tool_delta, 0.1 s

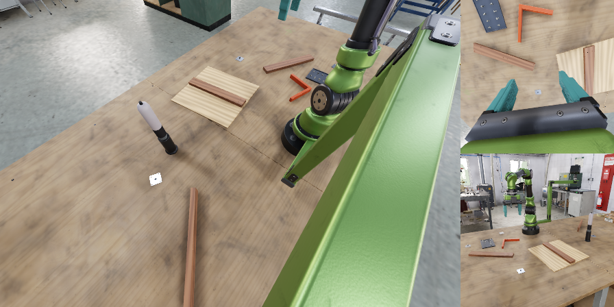R 212 252 721, 1 100 0, -61 1 -79, 85. Camera 527, 0 88 47, 100 0 0

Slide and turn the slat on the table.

R476521524500500498481
